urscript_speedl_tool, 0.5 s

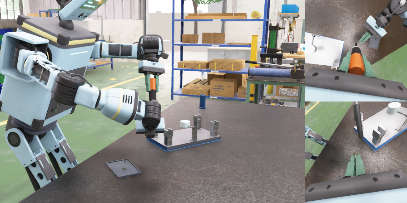R -16 458 1362, -6 66 75, 100 -1 9, 3. L -1 283 1468, 3 92 -39, -86 -17 -48, 30. Base. Camera 558, 0 22 97, 100 0 0

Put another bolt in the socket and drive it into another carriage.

speedl(in_tool([0.007, 0.006, 0.003, -0.01, 0.05, 0.03]), a=5) # right
rq_move(255) # right
speedl(in_tool([-0.011, 0.022, 0.032, -0.06, 0.10, 0.01]), a=5) # left
rq_move(255) # left
set_base([0.000, 0.000, 0.000])
